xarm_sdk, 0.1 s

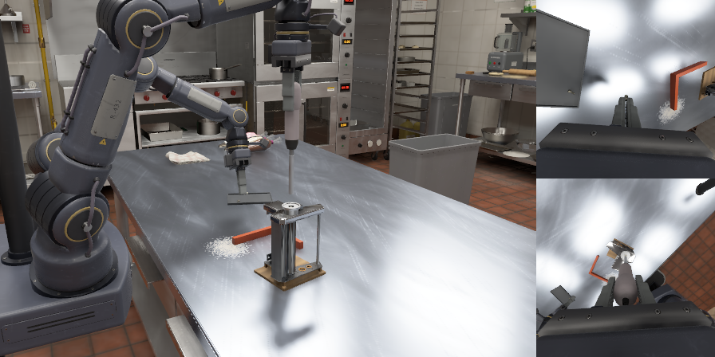R 492 -232 395, 0 0 -100, -72 -69 0, 35. L 566 199 70, -7 -38 -92, -15 -91 39, 2. Base. Camera 34 -1049 529, 42 86 -30, 90 -45 0
right.set_servo_cartesian([492.4, -232.2, 395.4, 179.9, 0.0, -46.1])
right.set_gripper_position(269)
left.set_servo_cartesian([566.1, 198.7, 70.2, 157.0, 0.4, -9.6])
left.set_gripper_position(14)
base.move(0.0, 0.0, 0.0)

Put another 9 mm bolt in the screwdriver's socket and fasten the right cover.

right.set_servo_cartesian([492.3, -232.0, 396.4, 179.9, -0.1, -46.1])
right.set_gripper_position(192)
left.set_servo_cartesian([560.7, 177.0, 75.0, 152.2, -3.5, -17.0])
left.set_gripper_position(1)
